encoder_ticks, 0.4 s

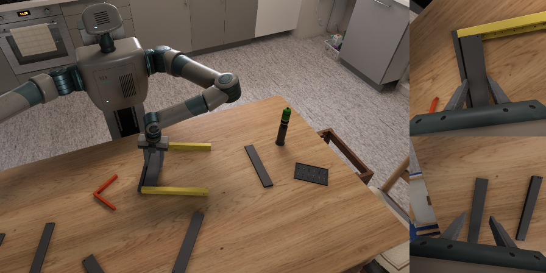R joints 104 57 -119 54 -74 81 13, 658 -646 78, 0 0 -100, 32 95 0, 70. L joints 98 27 -106 125 -90 70 -109, 447 54 36, -5 -10 -99, 42 90 -11, 56. Torso joints 580. Base. Camera 1378 -40 1114, -66 25 -71, 37 93 -2
3233,2691,695,2663,1211,2969,2198,70,3158,2361,840,3471,1026,2840,811,56,580,0,0,2048

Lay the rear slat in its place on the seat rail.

3233,2691,695,2664,1211,2969,2198,70,3157,2360,838,3471,1025,2839,812,71,580,0,0,2048
